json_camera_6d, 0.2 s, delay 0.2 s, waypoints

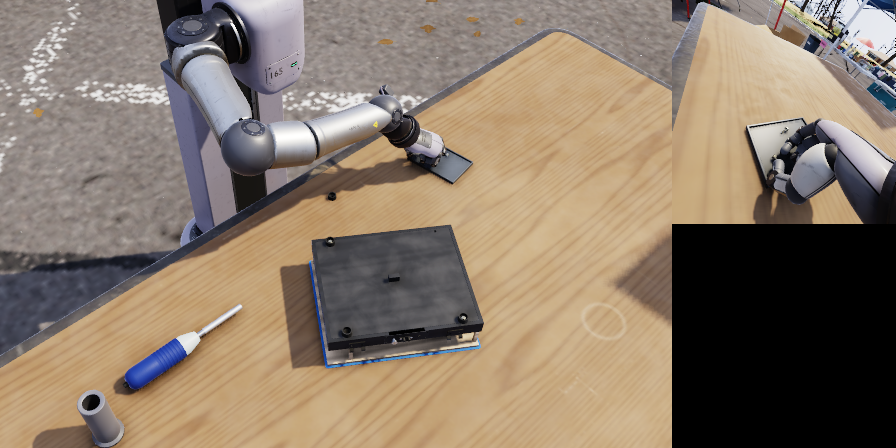R 182 -140 1455, -3 37 93, 99 11 -1, 3, tips 14 28 90, 15 51 92, 6 36 62, -9 33 56. Base. Camera 1788, 1 -64 -77
{"arm": {"position": [0.182, -0.140, 1.455], "rotation": [0.105, -0.921, 0.375, 0.994, 0.107, -0.014], "gripper": 0.003, "thumb": [0.014, 0.028, 0.090], "index": [0.015, 0.051, 0.092], "middle": [0.006, 0.036, 0.062], "ring": [-0.009, 0.033, 0.056]}, "base": [0.000, 0.000, 0.000]}

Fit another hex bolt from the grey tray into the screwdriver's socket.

{"arm": {"position": [0.181, -0.137, 1.461], "rotation": [0.103, -0.921, 0.376, 0.995, 0.103, -0.021], "gripper": 0.004, "thumb": [0.014, 0.028, 0.091], "index": [0.014, 0.053, 0.093], "middle": [0.006, 0.036, 0.062], "ring": [-0.009, 0.033, 0.056]}, "base": [0.000, 0.000, 0.000]}
